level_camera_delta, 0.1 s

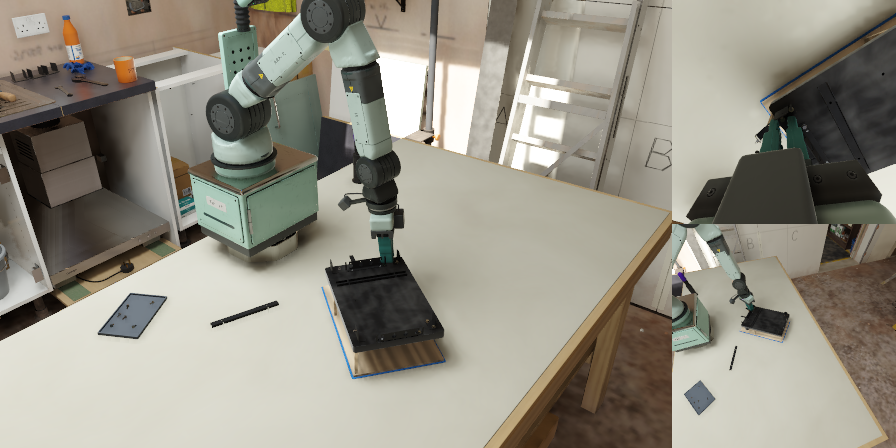R 95 748 1153, 10 100 1, -16 2 -99, 12. Camera 838, -2 50 87, 100 3 0

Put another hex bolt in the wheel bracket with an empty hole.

R500499500500500500509
